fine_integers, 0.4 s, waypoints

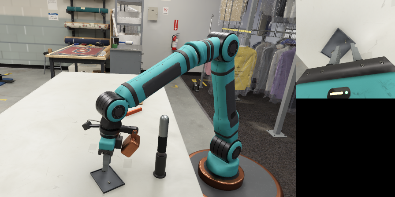R 712 326 40, 8 -2 -100, -16 -99 0, 32. Base. Camera 688 991 534, -16 -93 -34, -99 15 5
71242,32567,3984,31197,-2557,1320,3210,0,0,0

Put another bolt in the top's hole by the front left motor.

71287,32452,3225,31139,-2963,1301,1278,0,0,0
